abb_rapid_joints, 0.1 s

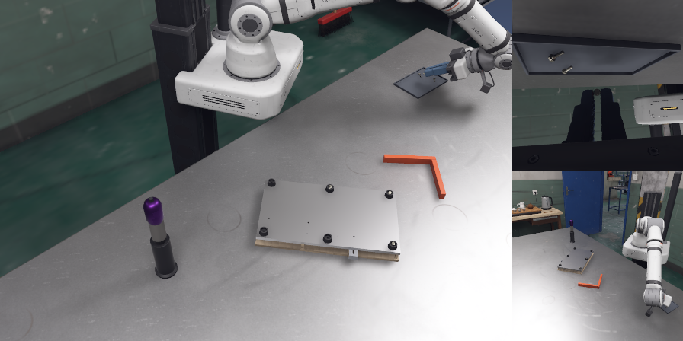R joints -15 69 60 24 103 23, 556 222 811, -81 20 -55, -24 -97 0, 6. Torso joints 455. Base. Camera 449 -1152 1651, -22 67 -71, 95 31 0
MoveAbsJ [-14.6,68.6,60.1,24.3,103.3,22.6], vmax, fine, tool0;
g_MoveTo 6.4;
Set_torso [454.9];
Set_base [0.0,0.0,0.0];

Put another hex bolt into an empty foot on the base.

MoveAbsJ [-14.0,59.5,71.8,16.8,98.0,16.5], vmax, fine, tool0;
g_MoveTo 5.9;
